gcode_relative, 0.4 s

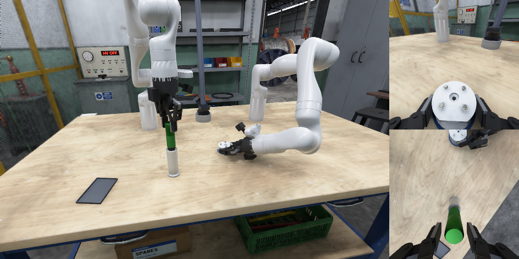R 519 -218 201, 0 0 -100, 86 50 0, 46. L 405 26 19, -74 -53 -42, -58 81 0, 66. Camera 1072 -216 415, -91 13 -40, 16 99 -2

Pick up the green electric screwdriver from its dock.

T1 G91 G1 X-0.1 Y0.5 Z-23.0
T2 G91 G1 X0.0 Y0.0 Z0.0 A0.0 B0.0 C0.0 S65.0
